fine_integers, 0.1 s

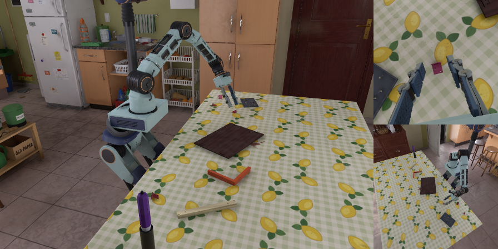R 419 431 62, 50 -28 -82, -47 -88 1, 49. Base. Camera 721 -1236 726, -31 85 -43, 94 33 -3
41892,43053,6190,27727,-6844,8660,4869,0,0,0

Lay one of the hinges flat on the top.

41982,43110,4273,27742,-6994,8868,4873,0,0,0
